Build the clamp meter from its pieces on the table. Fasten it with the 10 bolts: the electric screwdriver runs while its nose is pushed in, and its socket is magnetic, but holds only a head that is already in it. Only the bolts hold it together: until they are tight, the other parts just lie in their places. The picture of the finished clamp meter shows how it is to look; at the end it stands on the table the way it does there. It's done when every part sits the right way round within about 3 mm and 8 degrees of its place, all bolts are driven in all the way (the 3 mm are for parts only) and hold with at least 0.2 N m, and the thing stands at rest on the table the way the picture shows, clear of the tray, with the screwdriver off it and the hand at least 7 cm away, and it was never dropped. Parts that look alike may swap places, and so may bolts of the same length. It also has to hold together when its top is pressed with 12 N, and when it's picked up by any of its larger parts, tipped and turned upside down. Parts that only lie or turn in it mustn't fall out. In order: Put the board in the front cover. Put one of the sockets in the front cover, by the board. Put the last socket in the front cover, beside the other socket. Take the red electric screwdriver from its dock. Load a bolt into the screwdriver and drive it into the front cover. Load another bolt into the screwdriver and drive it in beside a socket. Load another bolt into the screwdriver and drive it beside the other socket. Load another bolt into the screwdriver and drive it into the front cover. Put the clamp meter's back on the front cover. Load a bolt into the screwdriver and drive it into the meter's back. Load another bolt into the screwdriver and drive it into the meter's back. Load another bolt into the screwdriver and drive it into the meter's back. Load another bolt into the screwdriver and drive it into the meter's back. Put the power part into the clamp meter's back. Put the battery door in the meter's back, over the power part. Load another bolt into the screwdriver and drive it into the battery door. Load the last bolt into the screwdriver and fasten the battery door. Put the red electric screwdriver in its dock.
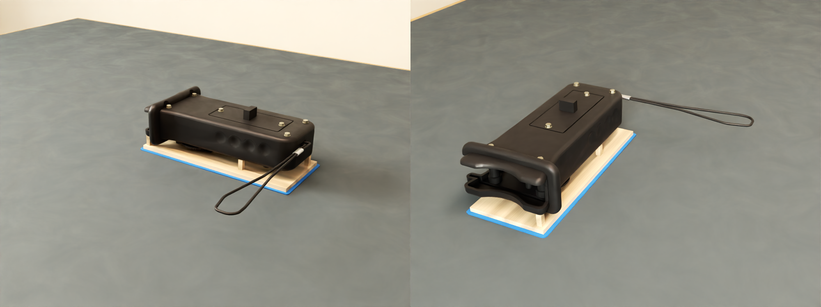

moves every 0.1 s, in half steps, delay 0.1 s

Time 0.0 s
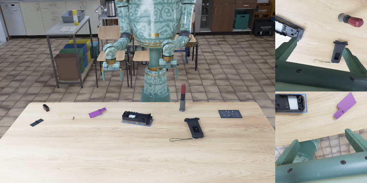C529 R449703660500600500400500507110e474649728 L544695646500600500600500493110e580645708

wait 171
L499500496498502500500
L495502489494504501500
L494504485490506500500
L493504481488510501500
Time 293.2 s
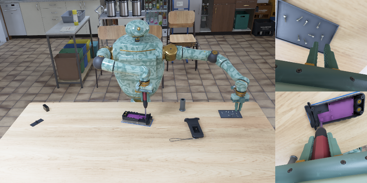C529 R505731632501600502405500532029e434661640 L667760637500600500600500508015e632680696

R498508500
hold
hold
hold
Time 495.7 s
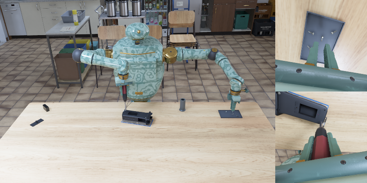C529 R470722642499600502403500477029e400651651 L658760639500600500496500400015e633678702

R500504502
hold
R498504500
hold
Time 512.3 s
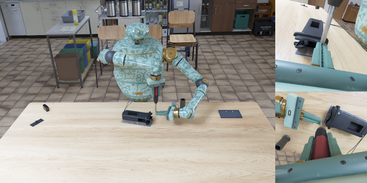C529 R522718626500600502404500472029e453653644 L522753626407517531532500595002e608720669

hold
R500506500
hold
R500502502
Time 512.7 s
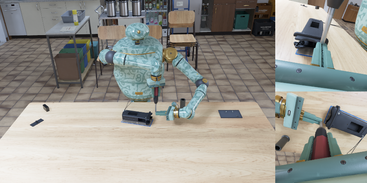C529 R522719626499600503404500472029e454654644 L522753626407517532532500595002e608720668

R500498502
hold
hold
R498502500
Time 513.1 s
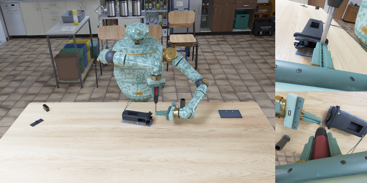C529 R522718626499600502404500472029e454653644 L522752626407517532532500595002e608720669

hold
hold
R500502502
hold
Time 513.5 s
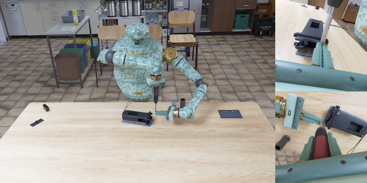C529 R522718626499600502404500472029e453653644 L522752626407517531532500595001e608720669

hold
hold
hold
hold
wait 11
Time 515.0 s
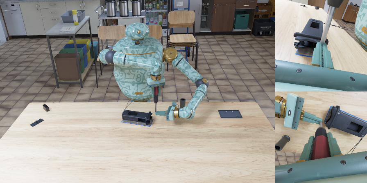C529 R522718626499600502404500472029e454653644 L522752626407517531532500595001e608720669

L500496500500500502514
hold
hold
hold
hold
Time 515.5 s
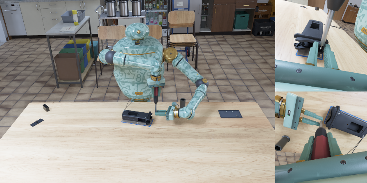C529 R522719626499600502404500472029e453654644 L522752626406516532532500595015e608721668

L504500501
L510500500
R497494503 L524498498507498494500
R491490504 L540494496518496487500
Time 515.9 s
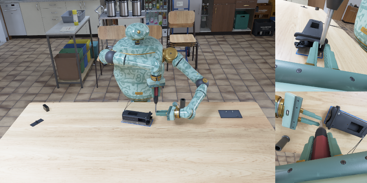C529 R522719626499600502404500472029e454654644 L524752626406516531532499595015e608720669

R477480508 L553494497535492477500
R464472511 L562496499552486467500
R455476517 L568494502563482462500
R451486518 L571492505568478459500
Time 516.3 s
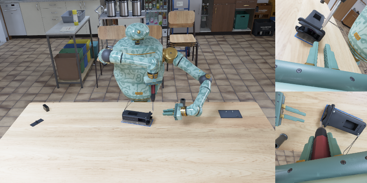C529 R515714628500600502404500472029e445650644 L539751625409527530517458589015e616711671

R460500514 L572494507571474454500
R474514511 L570494509569470454500
R487516505 L572496509568466457500
R497510503 L572498507568464457500
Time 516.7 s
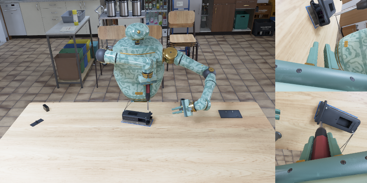C529 R509717631499600502404500472029e439650643 L555750627414543528477419554015e623702676

L571500503566462457500
L572502501564458458500
L575500502560454458500
L573500505558452459500
